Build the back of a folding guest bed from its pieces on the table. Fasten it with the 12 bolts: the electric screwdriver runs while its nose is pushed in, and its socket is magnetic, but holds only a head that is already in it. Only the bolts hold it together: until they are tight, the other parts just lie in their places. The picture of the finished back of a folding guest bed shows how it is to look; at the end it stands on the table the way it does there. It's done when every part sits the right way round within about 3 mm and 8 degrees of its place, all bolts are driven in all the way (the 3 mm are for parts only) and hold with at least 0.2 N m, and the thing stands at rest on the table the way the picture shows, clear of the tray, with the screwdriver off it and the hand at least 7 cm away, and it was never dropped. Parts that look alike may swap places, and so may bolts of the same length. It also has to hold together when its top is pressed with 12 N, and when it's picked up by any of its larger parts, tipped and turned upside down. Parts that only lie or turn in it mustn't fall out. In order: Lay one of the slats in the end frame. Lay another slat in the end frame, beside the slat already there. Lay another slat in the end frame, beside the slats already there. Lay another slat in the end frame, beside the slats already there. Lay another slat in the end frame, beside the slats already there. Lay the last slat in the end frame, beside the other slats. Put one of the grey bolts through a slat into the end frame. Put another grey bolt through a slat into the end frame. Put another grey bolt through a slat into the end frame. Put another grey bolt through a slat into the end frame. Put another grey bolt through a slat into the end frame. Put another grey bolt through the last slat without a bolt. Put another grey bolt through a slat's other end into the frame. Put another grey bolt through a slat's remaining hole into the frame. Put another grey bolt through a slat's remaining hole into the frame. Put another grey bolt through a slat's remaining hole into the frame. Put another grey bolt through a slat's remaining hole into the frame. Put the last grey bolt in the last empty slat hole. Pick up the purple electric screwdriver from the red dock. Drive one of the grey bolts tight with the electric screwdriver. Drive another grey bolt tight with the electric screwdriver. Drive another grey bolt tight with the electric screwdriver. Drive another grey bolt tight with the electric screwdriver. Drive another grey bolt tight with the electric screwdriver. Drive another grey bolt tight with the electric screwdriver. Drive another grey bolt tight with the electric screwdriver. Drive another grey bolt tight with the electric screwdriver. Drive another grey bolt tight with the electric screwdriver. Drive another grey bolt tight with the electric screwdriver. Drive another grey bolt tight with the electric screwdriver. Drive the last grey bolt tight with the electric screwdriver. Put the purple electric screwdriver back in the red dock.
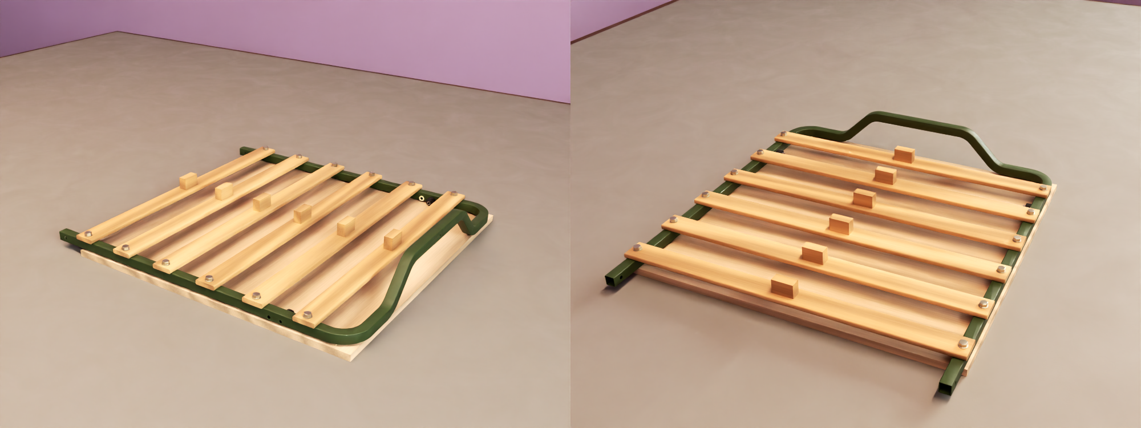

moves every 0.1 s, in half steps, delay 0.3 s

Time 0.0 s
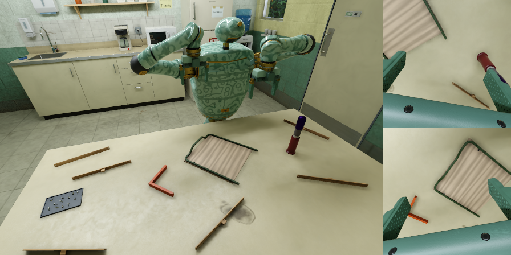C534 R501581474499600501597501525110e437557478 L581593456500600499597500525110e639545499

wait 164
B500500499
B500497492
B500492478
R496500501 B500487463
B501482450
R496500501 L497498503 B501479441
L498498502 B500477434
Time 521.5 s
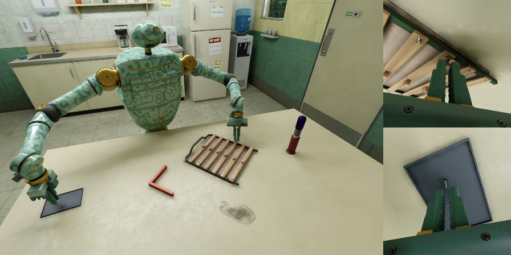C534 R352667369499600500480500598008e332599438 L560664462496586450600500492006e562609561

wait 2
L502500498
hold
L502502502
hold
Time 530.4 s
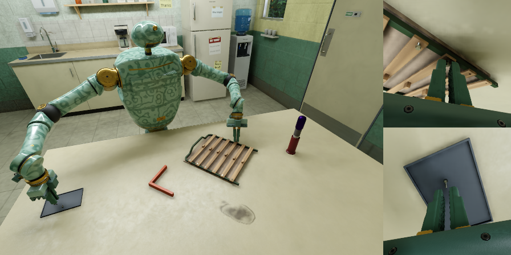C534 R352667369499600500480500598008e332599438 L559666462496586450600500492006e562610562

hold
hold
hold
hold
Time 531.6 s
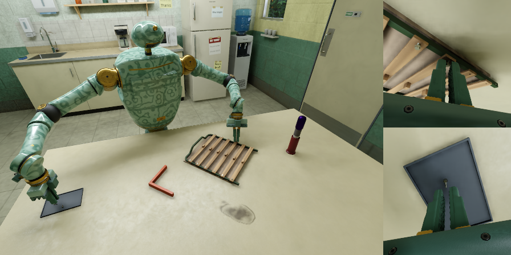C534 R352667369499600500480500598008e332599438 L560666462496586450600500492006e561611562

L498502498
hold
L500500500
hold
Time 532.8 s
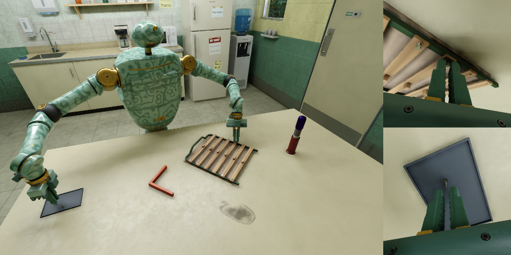C534 R352667369499600500480500598008e332599438 L559666462496587450600500492006e561611561

hold
L502500502
hold
hold
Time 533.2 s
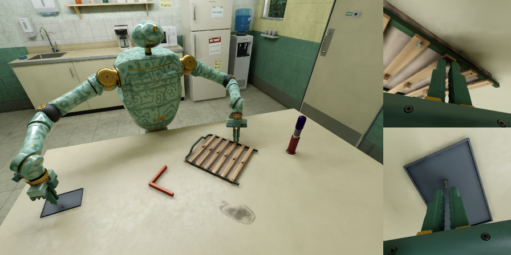C534 R352667369499600500480500598008e332599438 L559666462496586450600500492006e561611561

hold
hold
hold
hold
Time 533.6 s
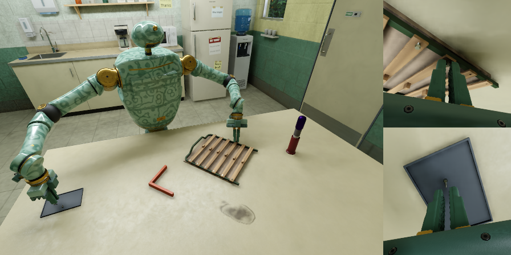C534 R352667369499600500480500598008e332599438 L559666462496587450600500492006e561611561

hold
hold
hold
hold
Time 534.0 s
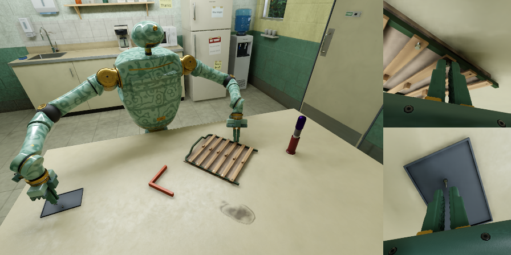C534 R352667369499600500480500598008e332599438 L559666462496587450600500492006e561611561

hold
L500500500
L500502502
L498504502
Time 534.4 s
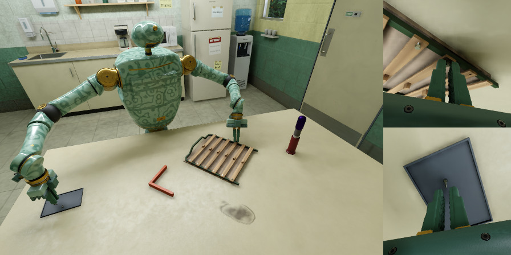C534 R352667369499600500480500598008e332599438 L559666462496587450600500492006e561611561

hold
L498502502
hold
hold
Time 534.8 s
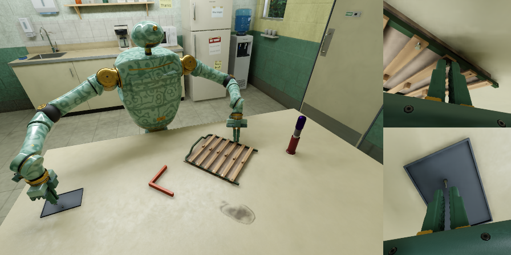C534 R352667369499600500480500598008e332599438 L559666462496586450600500492006e561611561

hold
hold
hold
hold
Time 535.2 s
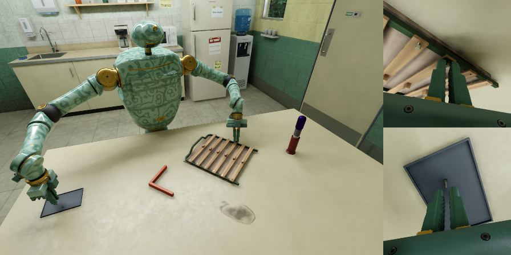C534 R352667369499600500480500598008e332599438 L559666462496586450600500492006e561611561

hold
hold
hold
hold
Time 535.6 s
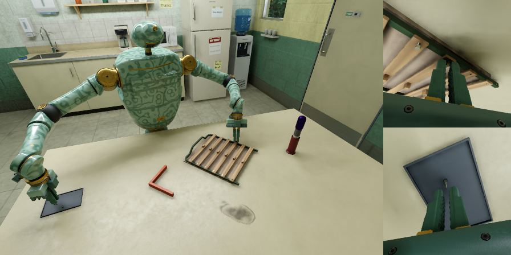C534 R352667369499600500480500598008e332599438 L559666462496586450600500492006e561611561

hold
hold
L502502502
hold
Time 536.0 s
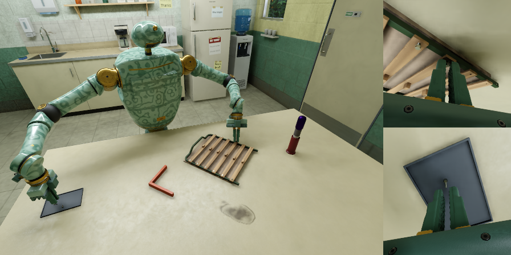C534 R352667369499600500480500598008e332599438 L559666462496586450600500492006e561611561

L504502499
hold
L504502499
hold
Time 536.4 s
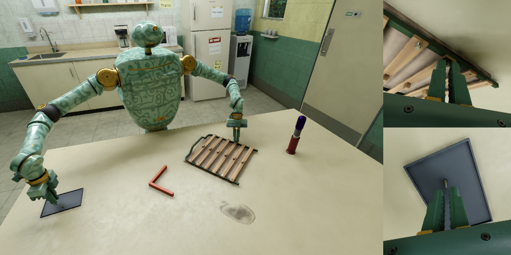C534 R352667369499600500480500598008e332599438 L560666462496586450600500492007e561611561

hold
hold
hold
hold
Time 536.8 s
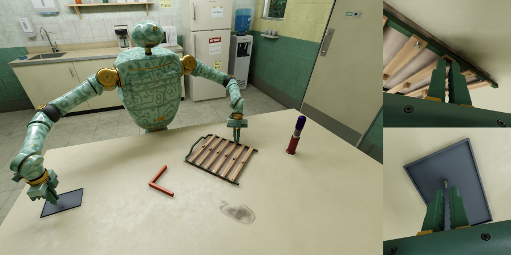C534 R352667369499600500480500598008e332599438 L560666462496587450600501492006e561611561

hold
hold
hold
hold
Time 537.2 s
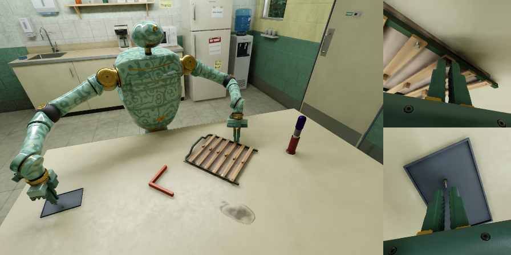C534 R352667369499600500480500598008e332599438 L560666462496587450600501492006e561611561

hold
hold
hold
hold
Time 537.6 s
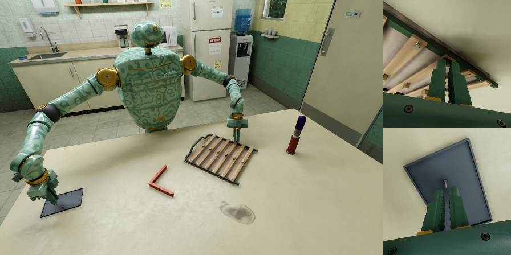C534 R352667369499600500480500598008e332599438 L560666462496587450600501492006e561611561

hold
hold
hold
hold
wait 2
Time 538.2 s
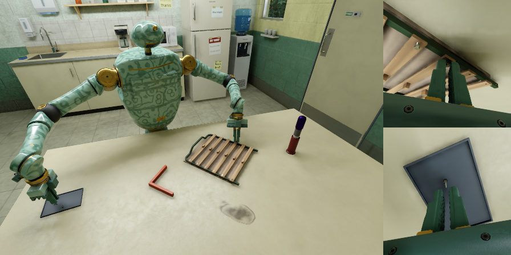C534 R352667369499600500480500598008e332599438 L560666462496587450600501492006e561611561

hold
hold
L502500500
L504500499500500500509
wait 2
L502500500500498498500
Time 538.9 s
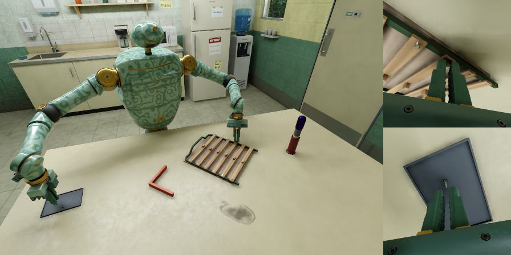C534 R352667369499600500480500598008e332599438 L560666462495587450600501492006e561611561

hold
hold
hold
hold
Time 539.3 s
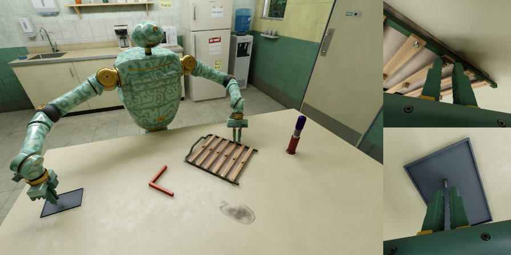C534 R352667369499600500480500598008e332599438 L560666462496587450600500493015e561611561

R500502500500502500500 L500498500
R502510500500508500500 L500494500
R502518502498514500500 L500484502
R502520502498512500500 L500464502
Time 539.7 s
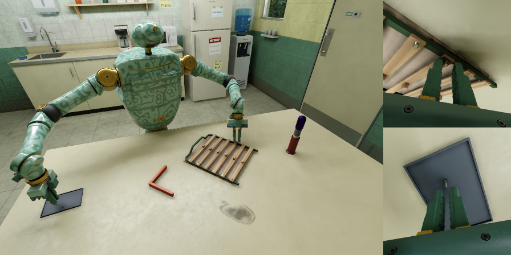C534 R352667369499600500481500598008e332599438 L560666462496587450600500493015e561611561

R502516500500510500500 L500450502
R500514500 L500454500
R498510500 L498468500
L498484500
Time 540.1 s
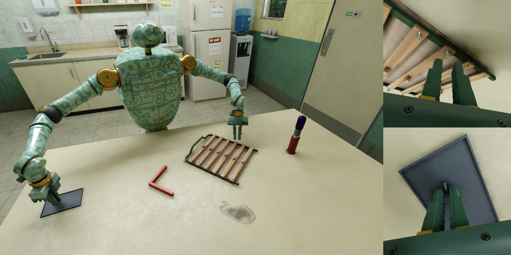C534 R352671369499600499490501599008e333601437 L560659462496587450600500493015e562608561

R500502500
hold
hold
hold
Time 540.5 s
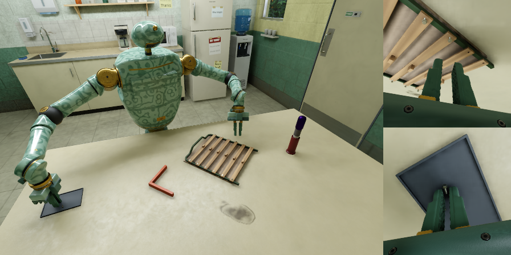C534 R352672369499600499491501600008e334602437 L560655462496587450600500493015e563607561

R500500500500500500497
hold
hold
hold
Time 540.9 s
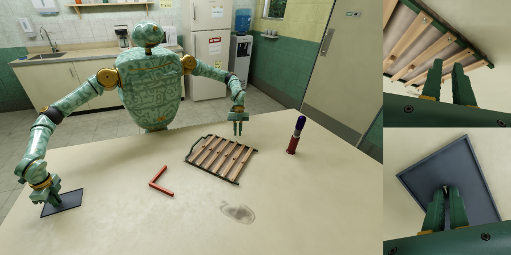C534 R352672369499600499491501600002e334602437 L560655462496587450600500493015e563607561

hold
hold
hold
hold
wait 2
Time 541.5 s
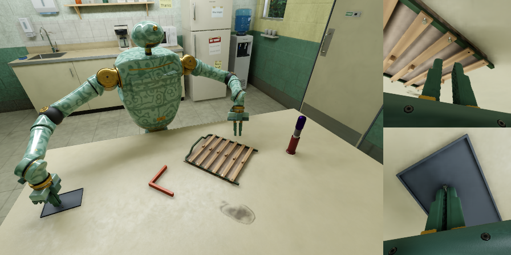C534 R352672369499600499491501600002e334602437 L560655462496587450600500493015e563607561

hold
R498500502
R498492502
R502482502500498498500
R513472505499488496500
R527468512500474492500
R552472523498450484500
R572480535495432479500
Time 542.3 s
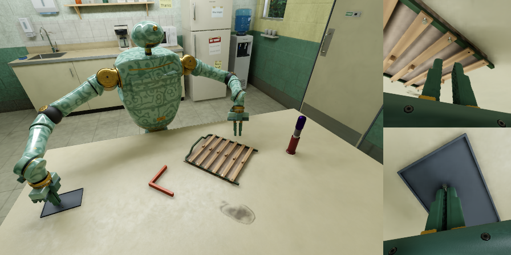C534 R353669370500600499487501599002e332600438 L560655462496587450600500493015e563607561

R582484545494424475500 L500496500
R585484548491420471500 L498490498500502500500
R587486548489420470500 L486482493500506500500
R589488547487422468500 L471476488502510498500
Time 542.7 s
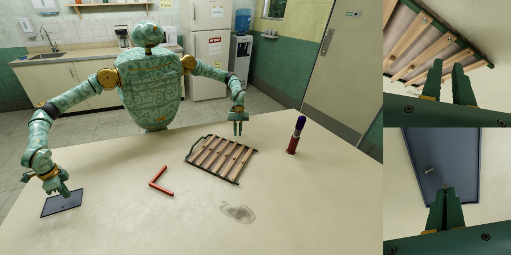C534 R368664377515599500444509582002e329596440 L560655462496587450600500493015e563607561

R591486547484424467500 L448474479505520495500
R588484545482426465500 L428472471507528494500
R588486544477430464500 L413470471509534494500
R588486544475432463500e509530502 L405470472509536494500
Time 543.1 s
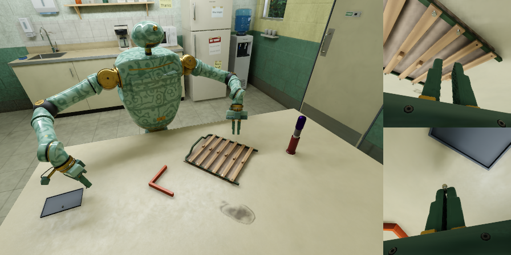C534 R388661387536593505412532535002e327596442 L554650459493588452599499484015e563607557

R588484545473434461500 L405472468509536494500
R589484547472438459500 L404476465509536494500
R587480548470442460500 L404478465509536494500
R585478548468446458500 L404478466509536494500
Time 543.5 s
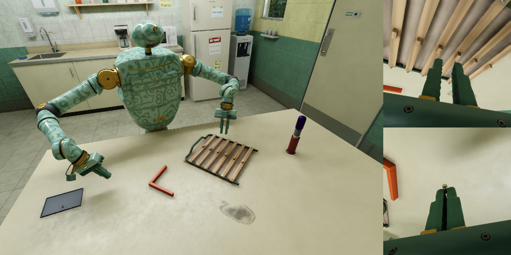C534 R407658397556582513420557480002e329601442 L534644452486591461591495458015e562608541

R583480549465450457500 L405476470509536494500
R582482547465454455500 L407474470509534494500
R584480546463456453500 L407474470509534494500
R582476547461460454500 L405474470509536494500e449478411
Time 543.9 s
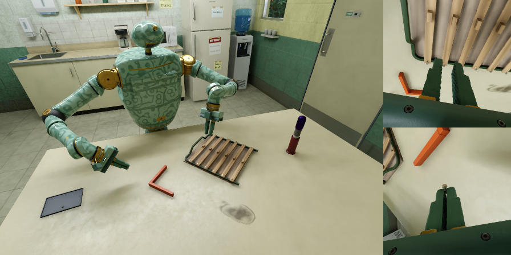C534 R426654407572566522458566438002e333609442 L512639444482594472575495435015e557606521

R582476547461466454500 L403474469509536494500
R580476545461470454500 L404474466509534494500
R580476543458474452500 L408478468507532494500
R582476543458476452500 L418488472505530497500
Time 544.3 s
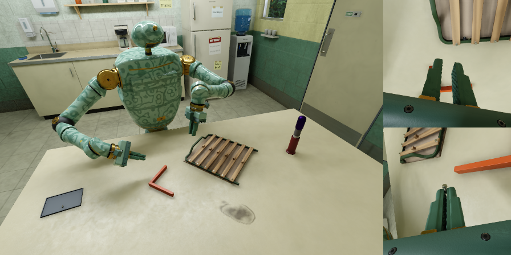C534 R445649418583547529502551414002e340621444 L491633437481597484555497416015e545600500

R577480540462482457500 L438508479503520497500
R567486532467488462500 L459526489502510500500e459520481
R544494523478492474500 L476528495500504500500
R523498511489496486500 L489522496
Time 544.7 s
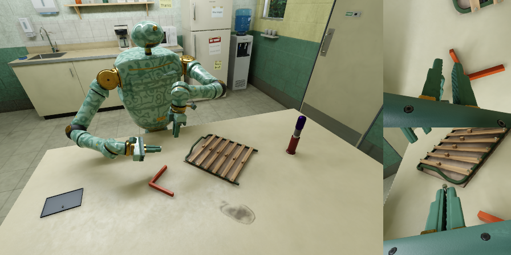C534 R462644427590526534531516406002e351633446 L474632431482598493536500407015e530596487

R509498504 L495512497
hold
hold
L500498502
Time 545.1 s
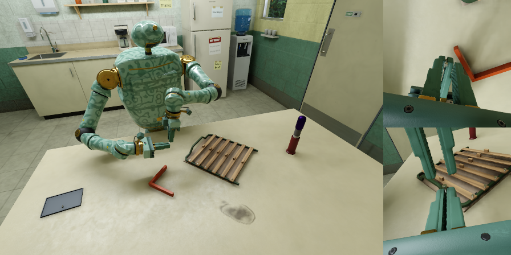C534 R469643430592518535536501407002e356637448 L470637430482598494534500406015e527599486

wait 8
L500500500500500500497
L496504501
L492508500
L491510498
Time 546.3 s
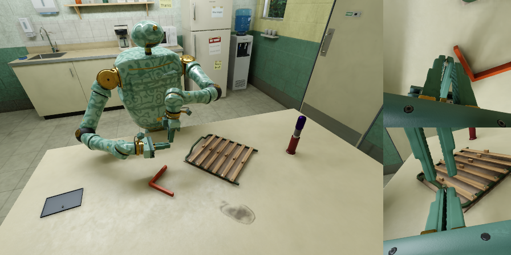C534 R469643430592518535536501407002e356637448 L470636430482598493534500406015e527600486

L494510499
L496508501
hold
L500502500
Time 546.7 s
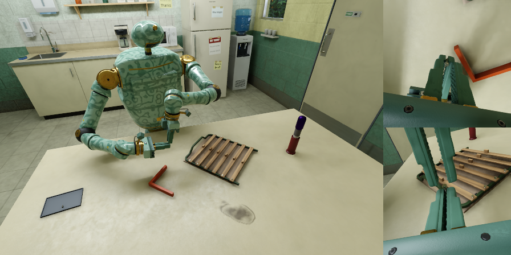C534 R469643430592518535536501407002e356637448 L469638430482598494534500406012e525601486

L500500500500500500497
hold
L500498502500500500497
hold
